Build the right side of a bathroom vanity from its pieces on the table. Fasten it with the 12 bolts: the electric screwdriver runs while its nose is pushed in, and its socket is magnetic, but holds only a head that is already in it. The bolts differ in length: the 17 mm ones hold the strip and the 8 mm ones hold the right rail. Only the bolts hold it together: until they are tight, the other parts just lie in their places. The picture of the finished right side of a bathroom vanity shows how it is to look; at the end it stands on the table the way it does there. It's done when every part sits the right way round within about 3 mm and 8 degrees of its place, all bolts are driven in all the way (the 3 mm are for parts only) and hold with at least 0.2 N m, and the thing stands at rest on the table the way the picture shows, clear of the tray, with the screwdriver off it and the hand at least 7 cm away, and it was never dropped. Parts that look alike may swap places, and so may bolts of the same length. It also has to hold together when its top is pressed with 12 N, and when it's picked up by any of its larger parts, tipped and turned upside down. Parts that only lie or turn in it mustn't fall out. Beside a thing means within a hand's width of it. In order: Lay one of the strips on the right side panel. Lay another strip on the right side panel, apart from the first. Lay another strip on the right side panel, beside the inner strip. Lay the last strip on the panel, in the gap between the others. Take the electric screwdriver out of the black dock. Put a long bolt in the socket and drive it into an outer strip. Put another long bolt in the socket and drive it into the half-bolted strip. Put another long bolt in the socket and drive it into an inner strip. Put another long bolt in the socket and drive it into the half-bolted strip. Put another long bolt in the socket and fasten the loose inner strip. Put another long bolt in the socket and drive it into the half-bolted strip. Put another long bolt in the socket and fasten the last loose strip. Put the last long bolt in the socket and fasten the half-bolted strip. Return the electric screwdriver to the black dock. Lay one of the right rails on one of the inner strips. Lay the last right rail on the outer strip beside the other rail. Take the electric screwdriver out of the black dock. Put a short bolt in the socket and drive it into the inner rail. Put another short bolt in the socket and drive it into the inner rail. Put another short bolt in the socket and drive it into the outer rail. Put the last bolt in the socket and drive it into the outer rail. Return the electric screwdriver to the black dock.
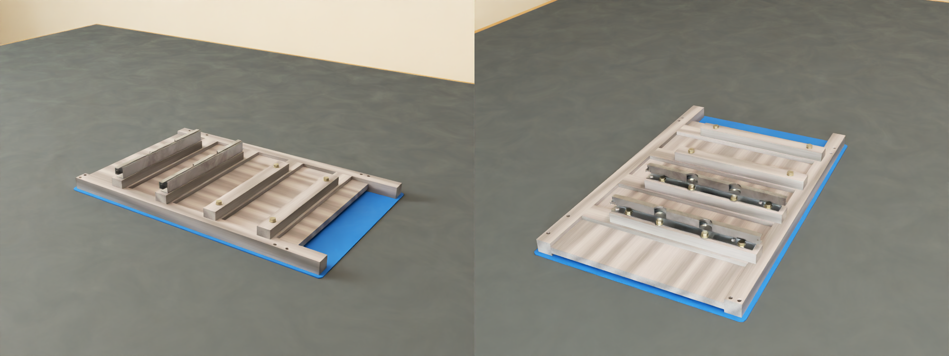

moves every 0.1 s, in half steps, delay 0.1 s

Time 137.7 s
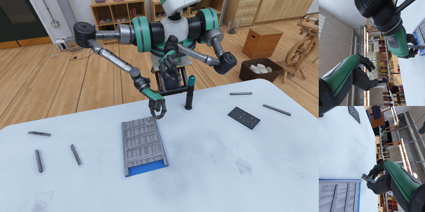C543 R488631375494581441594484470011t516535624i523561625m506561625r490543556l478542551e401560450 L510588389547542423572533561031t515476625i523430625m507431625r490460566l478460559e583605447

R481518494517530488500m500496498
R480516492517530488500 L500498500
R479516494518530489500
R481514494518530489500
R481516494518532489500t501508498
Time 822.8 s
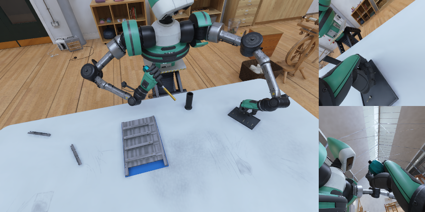C543 R491595429563478575522413456000t536565602i520536571m506534571r491529568l480528566e391613447 L614666405494600503549506413000t518460606i519448608m507456567r490459560l478459555e612583452

hold
Rl498511482
Rt498506497
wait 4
Lt500499499i500501499
Rl499511481 Lt500501500i500499500
hold
Lt500502500i500498500
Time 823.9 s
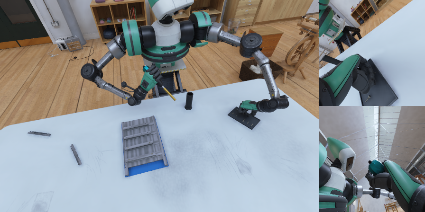C543 R491595429563478575522413456000t536565602i520536571m506534571r491529568l479528566e391613447 L614667405494600503549505413000t518460606i519448608m507456568r490459560l478459555e612584452

Lt500504500i499494500m500500502r500500502l500500501
Lt500503500m500501503l500500502
Lm500501504
Lm499501503r500500502l500500502
Lm499500502r500500502
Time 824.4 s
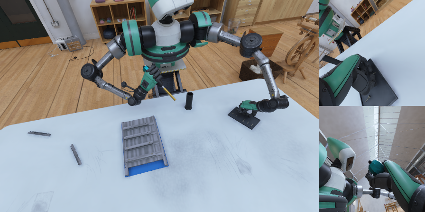C543 R491595429563478575522413456000t536565602i520536571m506534571r491529568l480528566e391613447 L614667405494600503549505413000t517464606i518442608m507457571r490459562l478459556e612584452

Li500501500m500500502r500500502
L499488501r500501503l501502502
L499472501
Rt498507496 L500462500t500499499i500502499r500500501e506474505
L499464499t501496498i501504498m500499498r500500498l500500498
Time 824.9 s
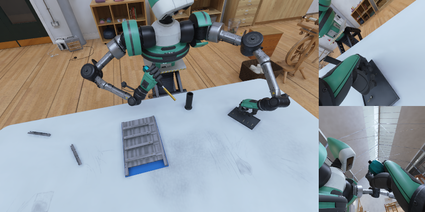C543 R491595429563478575522413456000t536565602i520536571m506534571r491529568l480528566e391613447 L614664405494600503549505413000t517464606i518442608m507457574r490460566l479461559e613582453

L499476499t501495497i501505497m500500497r500500497l501500497
L501490501t500500501i500499501m500500499r500500499l500500499
L501496501m499500502r500500502l500500502
Lr500500502l500500502
hold
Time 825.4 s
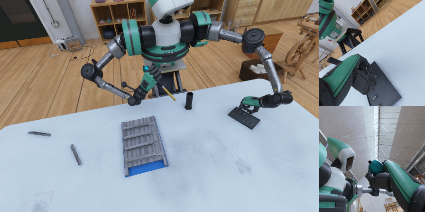C543 R491595429563478575522413456000t536565602i520536571m506534571r491529568l480528566e391613448 L614660405494600503549505413000t518462606i519443608m506457573r490460565l479461559e613579453

Lm500500501
Rr499511485
Rl498511481
Rt498507495
hold
hold
hold
hold
hold
hold
hold
Rt497506497m499511485l499511481
hold
hold
hold
hold
Rr498511484
Rm500511485
hold
hold
hold
hold
hold
hold
hold
Rr499511484
hold
Rt498506496
hold
Rm500511485l498511481
hold
hold
hold
hold
Ri502510484
hold
hold
hold
hold
hold
Rl499511481
hold
Rt498506497
hold
hold
Rl499511480
hold
hold
hold
hold
hold
hold
Rl498511481
hold
hold
hold
hold
hold
Rl499511481
hold
hold
Rt497506496
hold
hold
hold
hold
Ri501509483
hold
hold
hold
hold
hold
hold
hold
Ri502509483
hold
hold
hold
hold
hold
Rt498506497
hold
hold
hold
hold
Rt498506496
hold
hold
hold
hold
Rl498511481
hold
hold
hold
hold
Rl499511481
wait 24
Ri502509484
hold
hold
hold
hold
hold
hold
hold
hold
hold
hold
hold
hold
hold
hold
hold
hold
hold
L500502500
L500514500501498501500
L503524500
Rm500511486 L503528500501498501500
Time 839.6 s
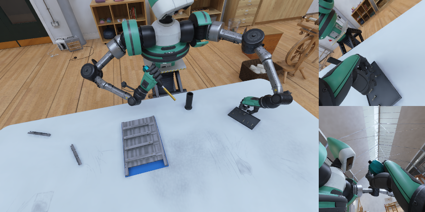C543 R491595429563478575522413456000t536565602i520536571m505534571r491529568l480528566e391613448 L614661405494600503549506413000t518463607i519443608m506457574r490460566l479461559e613580453

L501524499
L501520501500498500500
L501514501
L500508500
hold
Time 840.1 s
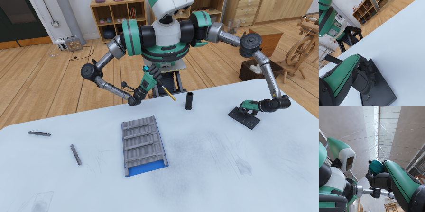C543 R491595429563478575522413456000t536565602i520536571m506534571r491529568l480528566e391613448 L615667405493600504550507414000t518463607i519443608m506457574r490460566l479461559e611584451

L500500500
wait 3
Rl498511482 L499500501
L499502501
L500502500
L500502500
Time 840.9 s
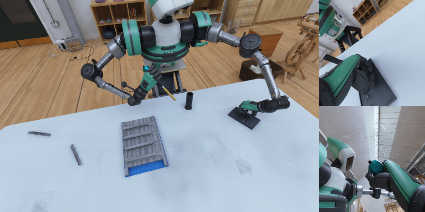C543 R491595429563478575522413456000t536565602i520536571m506534571r491529568l479528566e391613448 L615668405493600504550507414000t518463607i519443608m506457574r490460566l479461559e611584451

L500502500
Lt500498500i500503500
Rl499511481 L500502500t500495500i501505500
L500504500
Lt500496500i501504499
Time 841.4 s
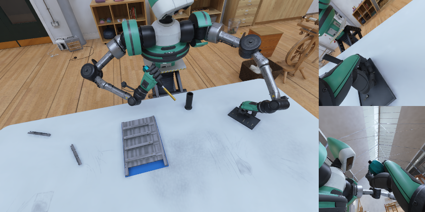C543 R491595429563478575522413456000t536565602i520536571m506534571r491529568l479528566e391613448 L615668405493600504550507414000t518462607i519445608m506457574r490460566l479461559e610585451

L500504503t500500499i500501499
Lt500498498i500503498m500500498r500500498l500499499
Ri502509483 Lm500500497r500500497l500500497
L501502501i500503498m500500497
Li500503499m500500497r500500497l500500497
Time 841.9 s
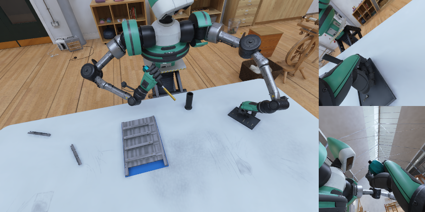C543 R491595429563478575522413456000t536565602i520536571m506534571r491529568l480528566e391613448 L615668405493600504550507414000t517460606i519447607m506456572r490460564l479461557e610585450

Lm500500497r500500497
Lm500500497l501499498
Lm500500497r500500497l501499498
Lm500500497r500499498l500499498
Lm500500497e509528514
Rm500511485 Lr499499499l500499499
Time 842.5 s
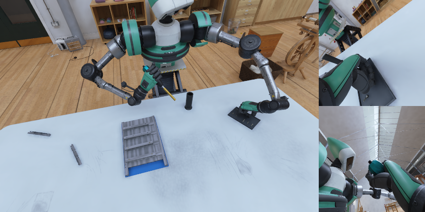C543 R491595429563478575522413456000t536565602i520536571m506534571r491529568l480528566e391613448 L615668405493600504550507414000t517460606i519447608m506456567r490460559l479460553e610585450

Lm500499498r499499499l500499499
hold
Lr500499499
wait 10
Li501503498
hold
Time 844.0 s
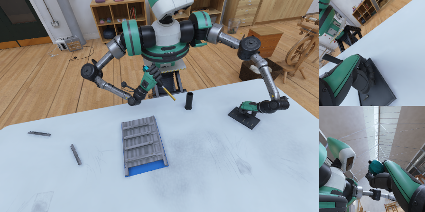C543 R491595429563478575522413456000t536565602i520536571m506534571r491529568l480528566e391613448 L615668405493600504550507414000t517460606i519447608m506455565r490458558l479459552e611588452

hold
hold
hold
Rl498511481
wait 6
Rm499511486
hold
Ri501510484
hold
Lt501498499
hold
hold
hold
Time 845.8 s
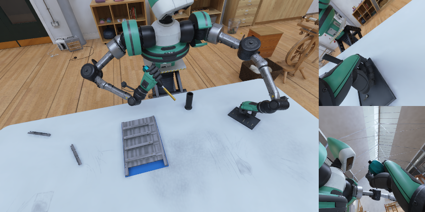C543 R491595429563478575522413456000t536565602i519536571m505534571r491529568l480528566e391613448 L615668405493600504550507414000t518460605i520447607m506455565r490458558l479459552e611588452

hold
Rm500511485
Rl499511480
Ri502509483
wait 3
L501500501
R506500503 L500492503t501498500
R511504502497498500500 L499478501499500499500m500500501
R517506502496496502500 L499460501r500500501l500501501
R520508502494496503500 L497448500499500501500
R524510503494496503500 L483452498496508507500i500502499
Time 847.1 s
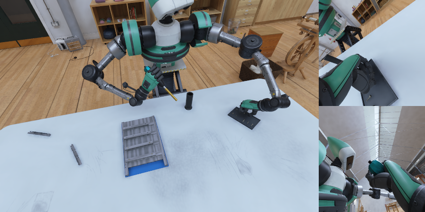C543 R493596429562479576523413457000t536565602i520536571m505534571r491529568l480528566e393615447 L615664405494600503550506414000t518460606i520447607m506455565r490458558l478459552e613585454

R530512503494496503500l499511481 L466464493493518513500m500501501
R535514503493494505500 L454478490491524519500
R538516503492494503500m500511485 L447490489490528523500t500499499r500500501l501500501
R538518503492496503500 L441494487490530523500m500500501
R537518504493494505500 L439494487490530523500
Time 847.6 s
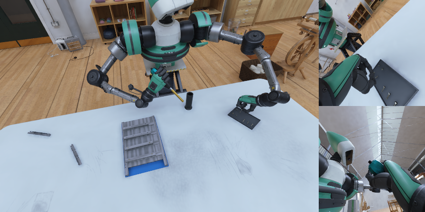C543 R500599430559483579526412461000t536565602i520536571m505534571r491529568l480528566e400621443 L607656403484599499538505408000t518460606i519447608m506456566r490458559l478459553e615582456

R537516504493494505500 L439492487490528523500t500498499
R538516506492494503500 L439492487490528523500
R538516506492496503500 L441492487490530523500
R538518503492496503500 L441494487488530524500
R537518504493494505500 L441494487488528524500
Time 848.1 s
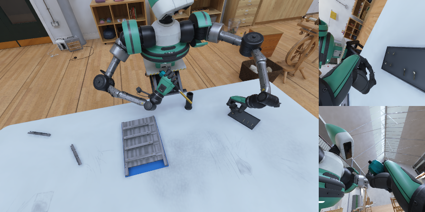C543 R511605431554489583531410468000t536565602i520536571m505534571r491529567l480528566e409626438 L588654399461592497509501400000t518460606i519447608m506456567r490458560l479459554e613583453

R537516504493494505500 L440494485490528523500
R537518504490494505500 L441492487490530523500
R537518501492496503500 L440492485490530523500e478500477
R537518499494496503500 L441494484488528522500
R534516496494496503500l498511481 L443494482488528522500
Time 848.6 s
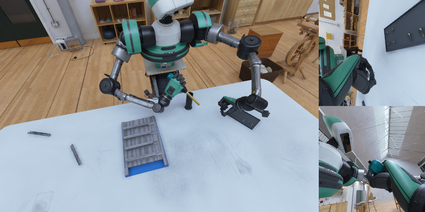C543 R521610431550494587535410474000t536565602i520536571m505534571r491529567l480528566e418629433 L572652396443582502483490402000t518460606i519447608m506456567r490458560l479459554e608585448

R528516493 L444494484490528523500
R525516491 L446494488491528522500
R519514491 L453488497492520514500
R515510492 L466484507495510506500
R511508494l499511481 L482486508497502503500
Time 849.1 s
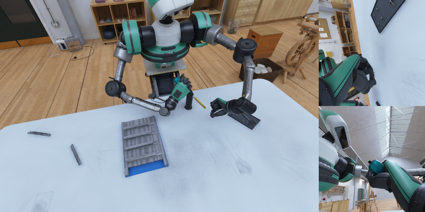C543 R528615429548496588536410476000t536565602i520536571m505534571r491529567l479528566e426631431 L557650393430571510463477410000t518460606i519447608m506456567r490458560l479459554e602586442

R510506495
hold
Rm501511486 L500498500
Ri502509484
hold
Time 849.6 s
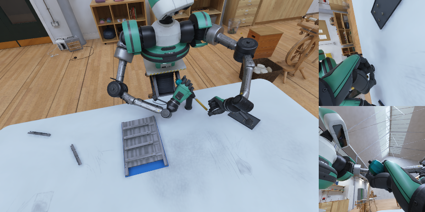C543 R530617428548496588536410476000t536565602i520536571m505534571r491529567l480528566e429632430 L555649393429570510463475410000t518460606i519447608m506456567r490458560l479459554e602585443

Rm500511486
Li500503499
hold
hold
hold
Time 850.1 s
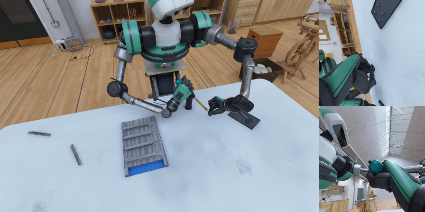C543 R530617428548496587536410476000t536565602i520536571m506534571r491529567l480528566e429632430 L555648393429570510463476410000t518460606i519448608m506456567r490458560l479459554e602585443

hold
Rm499511486
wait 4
Li501502498
hold
hold
Lt499498499
hold
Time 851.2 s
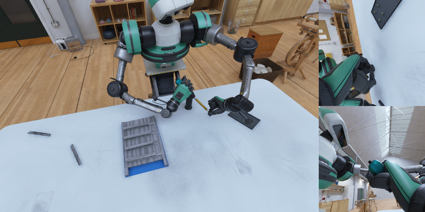C543 R530617428548496587536410476000t536565602i520536571m505534571r491529567l480528566e429632430 L555648393429570510463476410000t518460606i520447608m506456567r490458560l479459554e602585443

hold
Rt497506497m500511486
hold
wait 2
Lt501498500
hold
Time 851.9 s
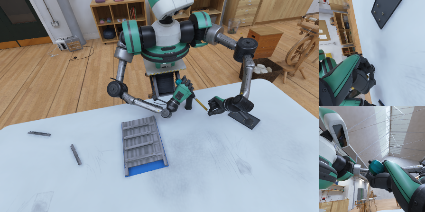C543 R530617428548496587536410476000t536565602i520536571m505534571r491529567l480528566e429632430 L555648393429570510463476410000t517460606i520447608m506456567r490458560l479459554e602585443

hold
hold
Lt500497498i500505497
Rt498506496 Lt501495497i501506496m500499498r500500498l500500499
L499498501r500499497l500499498
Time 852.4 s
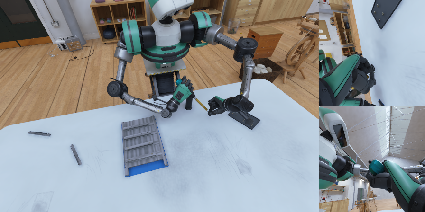C543 R530617428548496587536410476000t536565602i520536571m505534571r491529567l480528566e429632430 L555648393429570510463476410000t518460606i519447608m506456567r490458560l479459554e602585443

L499494501m500500497
L499492501499500499500t500495497m500500498l500499498
L497490503m500500498
L496492504r500500499
L496492504
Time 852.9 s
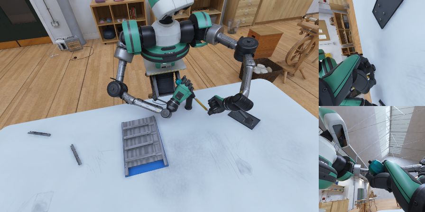C543 R530617428548496587536410476000t536565602i520536571m505534571r491529567l480528566e429632430 L555647394430570510463475411000t518460606i520447608m506455563r490457557l478458551e603585443

L494494503
hold
L496498502
hold
L496500502
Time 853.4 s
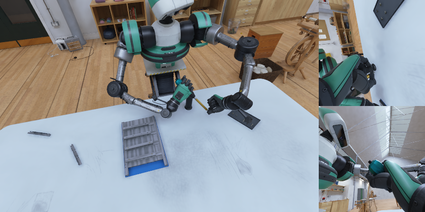C543 R530617428548496587536410476000t536565602i520536571m505534571r491529567l480528566e429632430 L554646394430570510463475411000t518460606i520447608m506455563r490457556l478458551e603584443

L496500502
hold
R501498501
L497498503497496497500
L497498503488490495500
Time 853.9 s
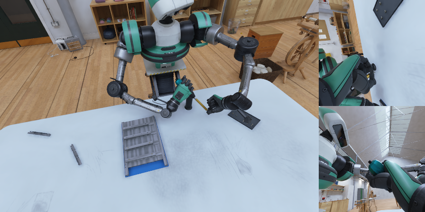C543 R530617428549496587536410476000t536565602i520536571m505534571r491529567l480528566e428632430 L553646394430570510463475411000t518460606i520447608m506455563r490457556l478458551e603585443

Rl498511481 L497496503483486492500
Ri502509483 L500496503481484491500
L500496503480482495500
L502498504477480504500
L502500504475478509500
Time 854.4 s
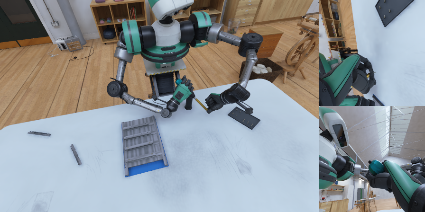C543 R530617428549497587536410476000t536565602i520536571m505534571r491529567l479528566e428632430 L553646394434574489474463411000t518460606i520447608m506455563r490457556l478458551e610582450

L502502504474478514500t501495498
Rl499511481 L500502506472476515500
L499502504474476514500
L499500501474478514500
L500500500475478515500
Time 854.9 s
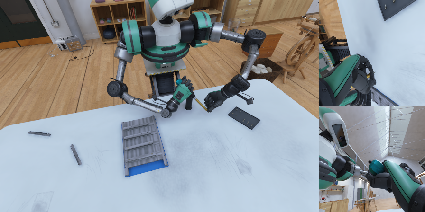C543 R530617428549496587537410476000t536565602i520536571m505534571r491529567l480528566e428632430 L553646393431560458497441419000t518460606i520447608m506455563r490457556l478458551e621583464

L500500500475476515500
L500500503474476514500
L500500503474476514500
L502500504475476515500
L500500503475476515500
